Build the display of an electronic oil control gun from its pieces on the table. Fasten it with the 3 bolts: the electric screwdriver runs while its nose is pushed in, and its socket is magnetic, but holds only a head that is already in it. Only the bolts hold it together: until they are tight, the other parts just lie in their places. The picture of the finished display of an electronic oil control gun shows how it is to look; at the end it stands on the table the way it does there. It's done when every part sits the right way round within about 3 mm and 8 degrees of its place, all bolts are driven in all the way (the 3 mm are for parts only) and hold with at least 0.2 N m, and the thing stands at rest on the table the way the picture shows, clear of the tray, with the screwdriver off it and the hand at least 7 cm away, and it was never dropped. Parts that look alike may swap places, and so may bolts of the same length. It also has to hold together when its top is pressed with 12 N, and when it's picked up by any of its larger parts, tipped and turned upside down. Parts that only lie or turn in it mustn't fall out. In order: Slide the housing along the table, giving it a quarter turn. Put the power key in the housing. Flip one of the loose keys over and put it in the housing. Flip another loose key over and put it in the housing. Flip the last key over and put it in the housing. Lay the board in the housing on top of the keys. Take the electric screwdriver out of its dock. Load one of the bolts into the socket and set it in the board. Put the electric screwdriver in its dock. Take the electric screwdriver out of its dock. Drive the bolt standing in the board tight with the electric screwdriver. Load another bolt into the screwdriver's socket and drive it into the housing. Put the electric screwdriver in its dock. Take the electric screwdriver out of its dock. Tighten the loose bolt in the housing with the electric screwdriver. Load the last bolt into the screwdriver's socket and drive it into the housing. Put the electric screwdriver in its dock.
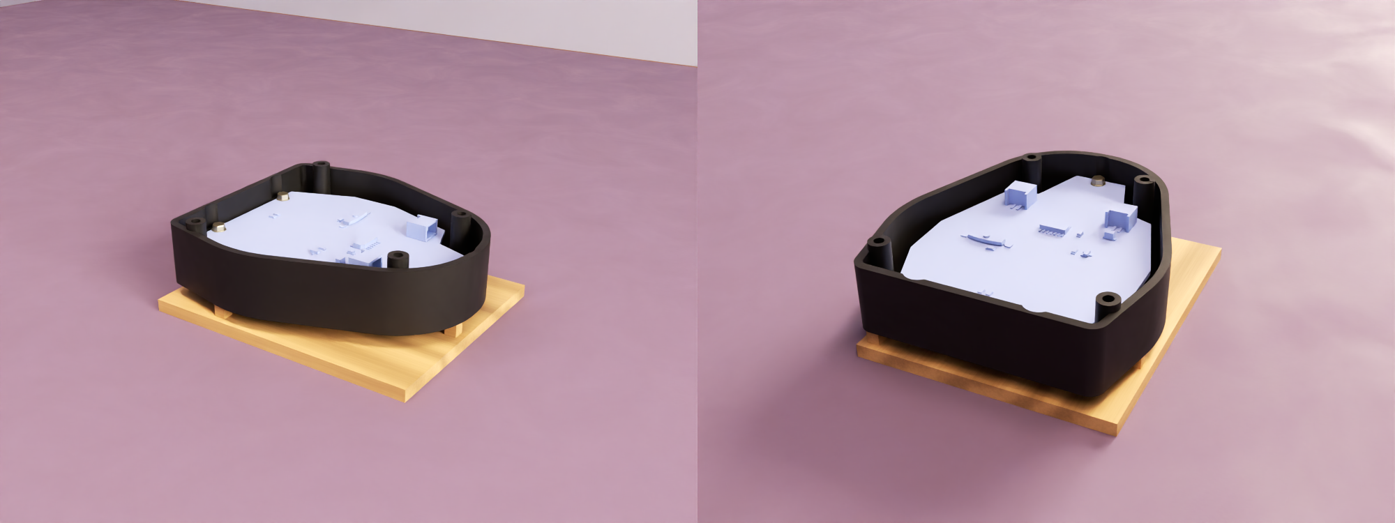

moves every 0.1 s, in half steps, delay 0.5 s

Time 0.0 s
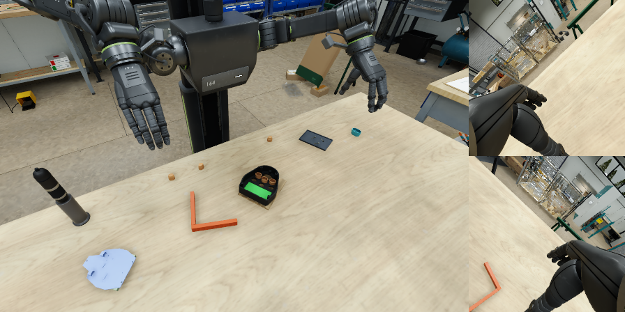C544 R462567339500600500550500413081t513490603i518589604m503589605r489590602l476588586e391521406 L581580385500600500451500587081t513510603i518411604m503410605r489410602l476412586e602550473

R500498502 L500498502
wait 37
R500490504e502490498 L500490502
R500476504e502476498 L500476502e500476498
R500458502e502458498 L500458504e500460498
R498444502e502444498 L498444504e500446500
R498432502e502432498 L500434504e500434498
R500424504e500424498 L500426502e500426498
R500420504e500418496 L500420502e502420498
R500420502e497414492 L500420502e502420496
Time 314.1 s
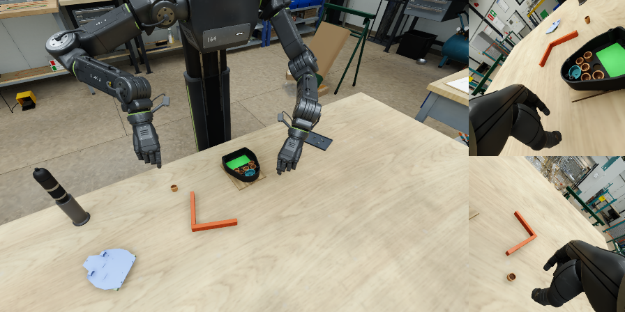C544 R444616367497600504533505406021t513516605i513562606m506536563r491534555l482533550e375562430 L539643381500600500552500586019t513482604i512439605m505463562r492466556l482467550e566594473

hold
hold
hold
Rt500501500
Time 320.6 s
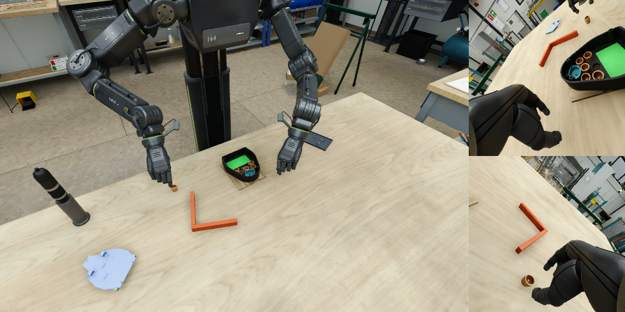C544 R448641367501600501535501406020t513517605i513562606m506536563r491534555l482533550e382580434 L539643381500600500552500586019t513482604i512439605m505463562r492466556l482467550e566594473

R500500502
Rt500505500i500495500
Rt500510500i500490500
Rt500512500i500488500
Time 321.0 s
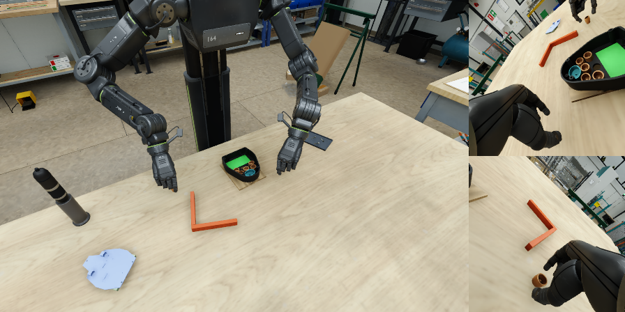C544 R450647367501600500538500407020t513517605i513562606m506536563r491534555l482533550e384583435 L539643381500600500552500586019t513482604i512439605m505463562r492466556l482467550e566594473

Rt500505499i500495499m500500499r500500499
Rt501507498i501493498m500500497r500500497l500500498
Rt500508498i501492498
Rm500500497
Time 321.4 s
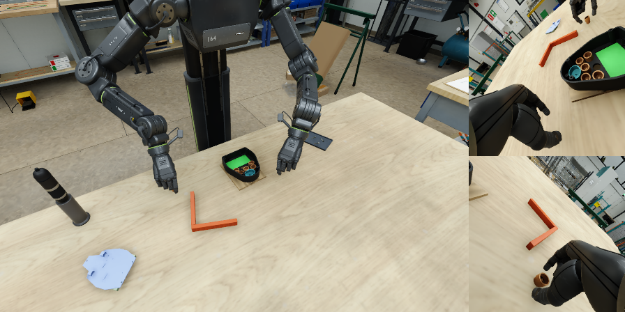C544 R450648367501600500538500407016t513519605i513560606m506536563r491534555l482533550e384584435 L539643381500600500552500586019t513482604i512439605m505463562r492466556l482467550e566594473

Rm500500497r500500498l501500498
Rt501507498r500500498
Rm500500498l500500498
Rm500500498r500501498l500501499
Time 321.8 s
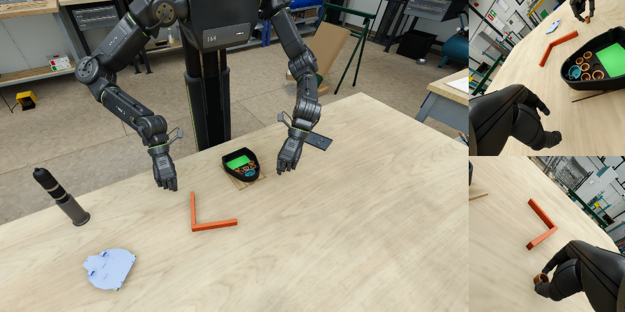C544 R450648367501600500538500407005t513527604i513552605m506536561r491534554l482533549e384584435 L539643381500600500552500586019t513482604i512439605m505463562r492466556l482467550e566594473

Rm500501498l500501499
hold
hold
hold
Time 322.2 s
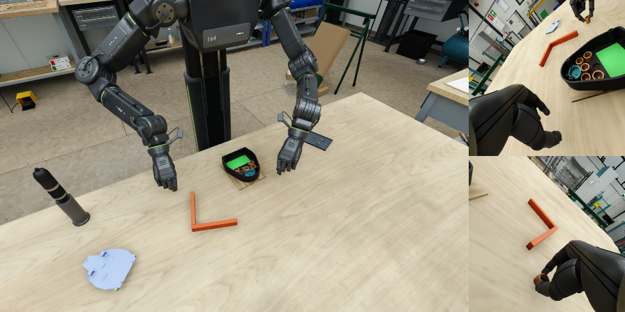C544 R450648367501600500538500407005t512527605i513552606m506536558r491534551l482533546e384584435 L539643381500600500552500586019t513482604i512439605m505463562r492466556l482467550e566594473

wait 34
Rt501506499
hold
hold
Rt501507498
hold
hold
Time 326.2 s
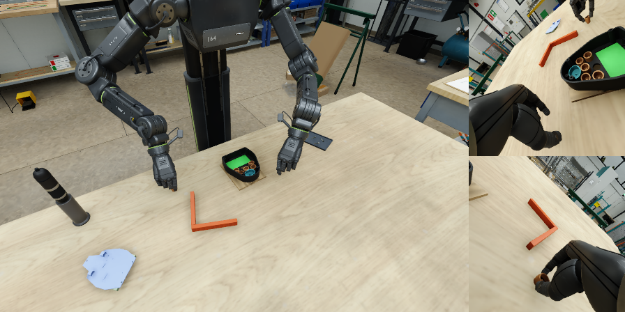C544 R450648367501600500538500407005t513527605i513552606m506537556r491535550l482534545e384584435 L539643381500600500552500586019t513482604i512439605m505463562r492466556l482467550e566594473

hold
hold
hold
hold
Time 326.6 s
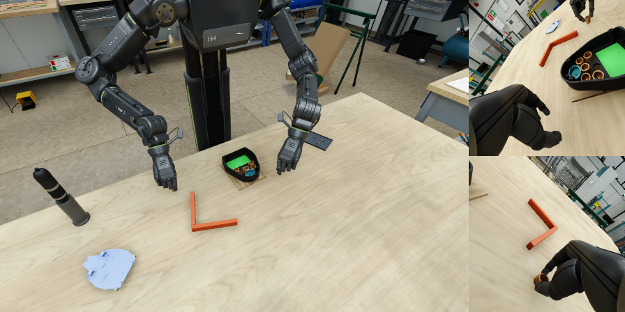C544 R450648367501600500538500407005t513527605i513552606m506537556r491535550l482534545e384584435 L539643381500600500552500586019t513482604i512439605m505463562r492466556l482467550e566594473

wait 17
Rt500507498
hold
hold
hold
hold
hold
hold
hold
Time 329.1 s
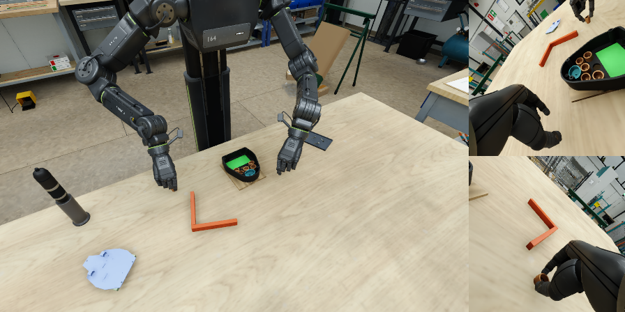C544 R450648367501600500538500407005t512527605i513552606m506537556r491535550l482534545e384584435 L539643381500600500552500586019t513482604i512439605m505463562r492466556l482467550e566594473

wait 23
Rt501506499
hold
hold
Rt501507498
hold
hold
hold
hold
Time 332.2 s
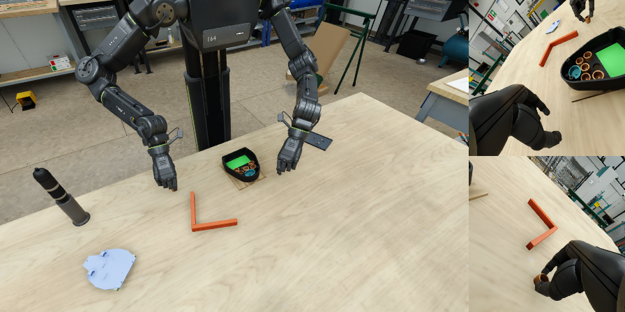C544 R450648367501600500538500407005t513526605i513552606m506537556r491535550l482534545e384584435 L539643381500600500552500586019t513482604i512439605m505463562r492466556l482467550e566594473

hold
hold
hold
hold
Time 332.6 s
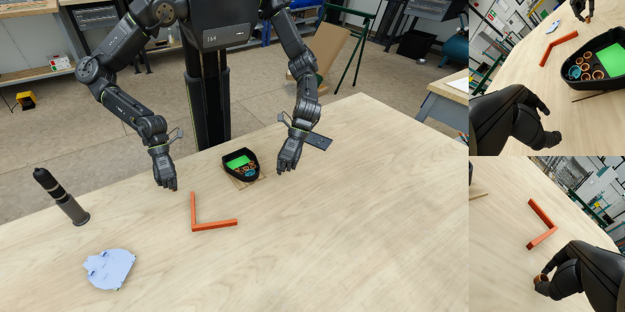C544 R450648367501600500538500407005t513527605i513552606m506537556r491535550l482534545e384584435 L539643381500600500552500586019t513482604i512439605m505463562r492466556l482467550e566594473

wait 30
R500494502
R500478502
R502456504
R506428504
R519416509498498500500e483458479
R549428523494496498500
R582454537492492495500
R603478547490490493500
R613494549488490493500
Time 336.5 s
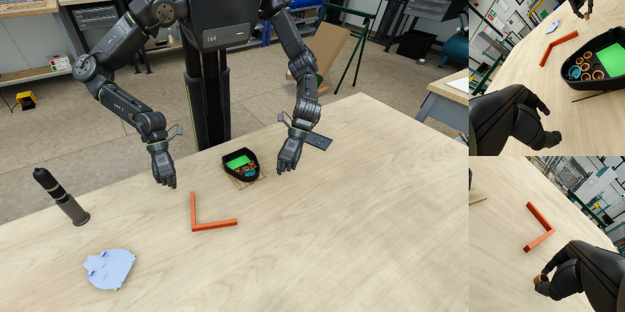C544 R450641367501600500537500407005t513527605i513552606m506537556r491535550l482534545e382580434 L539643381500600500552500586019t513482604i512439605m505463562r492466556l482467550e566594473

R615500550486490493500
R615500550486490493500
R613498551486490493500
R613498553488490493500
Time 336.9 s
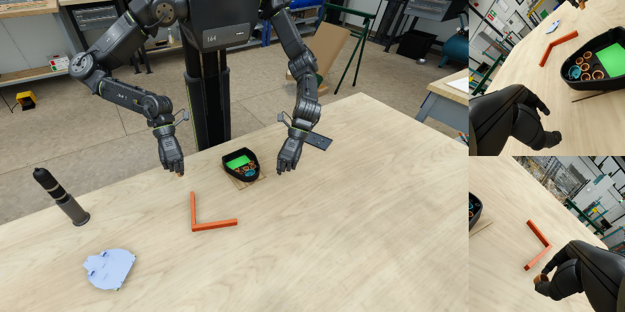C544 R462632372503600496541495409005t513527605i513552606m506537556r491535550l482534545e385583432 L539643381500600500552500586019t513482604i512439605m505463562r492466556l482467550e566594473

R611500553488490493500
R607502549488490493500e582550509
R591512542492492495500
R568520530498494498500
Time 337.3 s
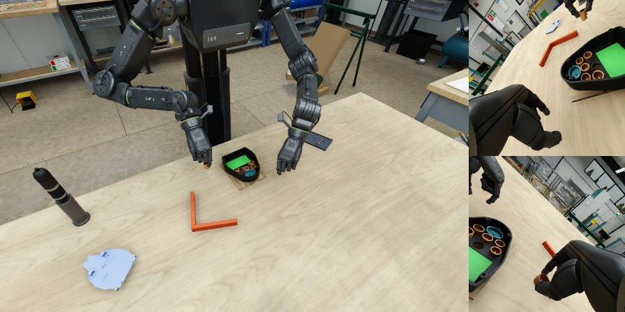C544 R482632381507599488546486412005t513527605i513552606m506537556r491535550l482534545e398597434 L539643381500600500552500586019t513482604i512439605m505463562r492466556l482467550e566594473

R539530517504496502500
R518532507508498505500
R504522502506498502500
hold
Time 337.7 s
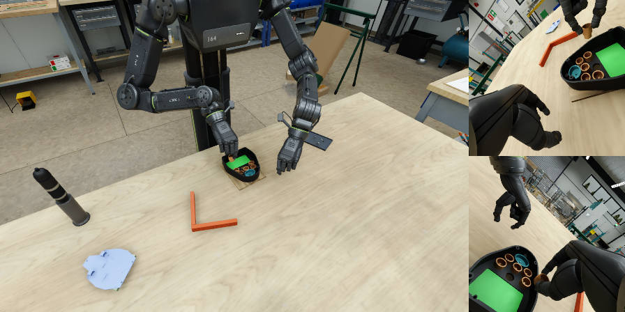C544 R501632389511598482550479416005t513527605i513552606m506537556r491535550l482534545e412607437 L539643381500600500552500586019t513482604i512439605m505463562r492466556l482467550e566594473

hold
hold
hold
hold
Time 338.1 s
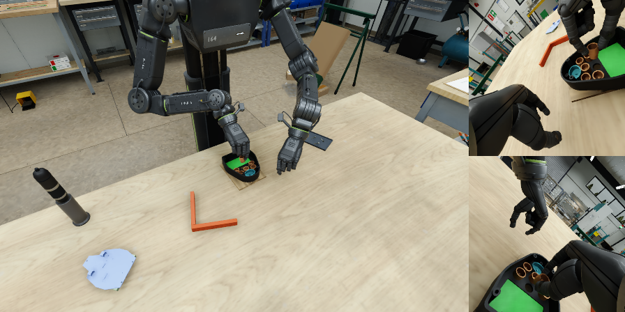C544 R506638391509598485552483416005t513527605i513552606m506537556r491535550l482534545e418609437 L539643381500600500552500586019t513482604i512439605m505463562r492466556l482467550e566594473

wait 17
Rt500506498
hold
hold
hold
hold
hold
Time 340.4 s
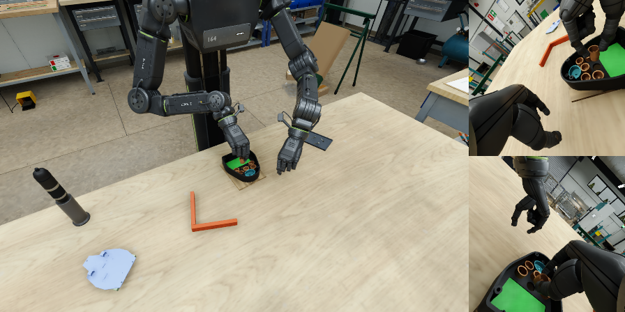C544 R506638391510599486552483417005t513527605i513552606m506537556r491535550l482534545e417609437 L539643381500600500552500586019t513482604i512439605m505463562r492466556l482467550e566594473

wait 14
Rt501506499
hold
R500500500
R500506498505498492500t501507498
R498514496511496485500
R498520494515494481500
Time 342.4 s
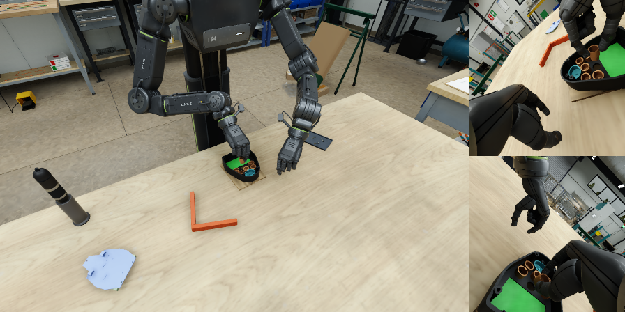C544 R506638391510599486552483417005t512527604i513551606m506537556r491535550l482534545e417609437 L539643381500600500552500586019t513482604i512439605m505463562r492466556l482467550e566594473

R496522494513496481500
R498518498509496487500
R498514500
R498508502
